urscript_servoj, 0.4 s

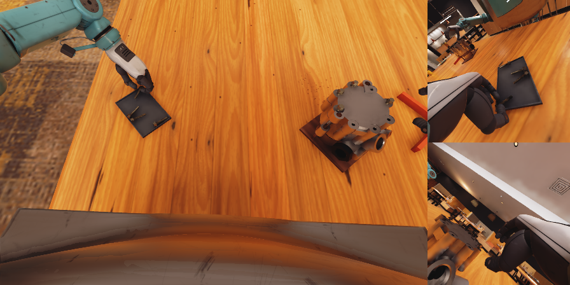R joints -20 20 50 127 104 -50 -56, 394 -396 172, 72 27 -64, 60 23 77, 48, tips 15 16 124, 21 78 125, 4 79 125. L joints 84 32 -92 49 123 -82 -100, 535 240 7, -9 5 -99, 37 93 1, 5, tips 17 -32 106, 18 -61 108, 7 -44 74. Torso joints 235. Base. Head 3 66. Camera 157 3 504, 40 2 -92, 4 -100 0
servoj([-0.3559, 0.3567, 0.8665, 2.2195, 1.8164, -0.8733, -0.9818]) # right
rq_move(128) # right
set_thumb([0.015, 0.016, 0.124]) # right
set_index([0.021, 0.078, 0.125]) # right
set_middle([0.004, 0.079, 0.125]) # right
servoj([1.4591, 0.5615, -1.6086, 0.8587, 2.1405, -1.4351, -1.7492]) # left
rq_move(241) # left
set_thumb([0.017, -0.032, 0.106]) # left
set_index([0.018, -0.061, 0.108]) # left
set_middle([0.007, -0.044, 0.074]) # left
set_torso([0.235])
set_base([0.000, 0.000, 0.0000])
set_head([0.0439, 1.1588])

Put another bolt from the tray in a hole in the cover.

rq_move(127) # right
set_thumb([0.015, 0.015, 0.124]) # right
servoj([1.4559, 0.4764, -1.6127, 0.7627, 2.1063, -1.5289, -1.8920]) # left
rq_move(254) # left
set_thumb([0.018, -0.036, 0.104]) # left
set_index([0.019, -0.057, 0.106]) # left
set_middle([0.007, -0.044, 0.071]) # left
